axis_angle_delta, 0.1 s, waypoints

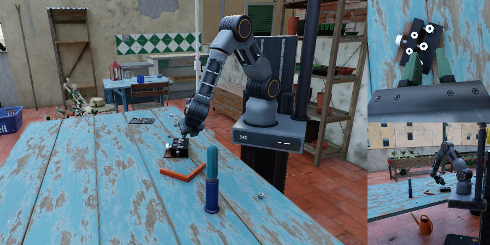R 308 -264 867, -49 -48 -73, -74 67 5, 28. Base. Camera 1260 194 1277, -85 -42 -32, -44 90 -3

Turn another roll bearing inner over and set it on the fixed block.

position: 3.2 5.9 0.0; rotation: 0.86 -0.39 0.33 13.2
base: 0.0 0.0 0.0
